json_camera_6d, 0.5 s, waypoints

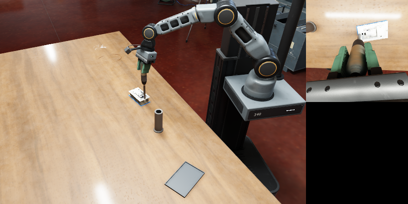R -49 -163 1378, -21 86 47, -58 -49 64, 30. Base. Camera 934, 0 -79 -61
{"arm": {"position": [-0.049, -0.163, 1.378], "rotation": [-0.784, 0.140, -0.604, -0.584, -0.494, 0.644], "gripper": 0.030}, "base": [0.000, 0.000, 0.000]}

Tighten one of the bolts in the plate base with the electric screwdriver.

{"arm": {"position": [-0.049, -0.158, 1.382], "rotation": [-0.786, 0.142, -0.602, -0.583, -0.495, 0.644], "gripper": 0.001}, "base": [0.000, 0.000, 0.000]}
